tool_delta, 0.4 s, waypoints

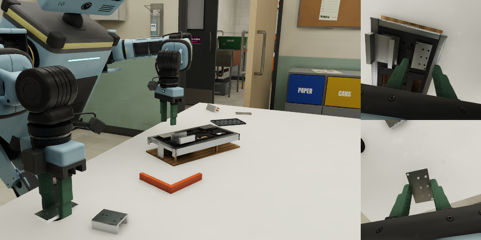R -211 297 525, 0 100 0, 84 0 -55, 36. L -37 299 1142, 0 100 0, -62 0 78, 46. Base. Camera 422, 0 25 97, 100 -2 0

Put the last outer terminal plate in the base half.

R500500500500501501464 L501500501500500500500 B502504500
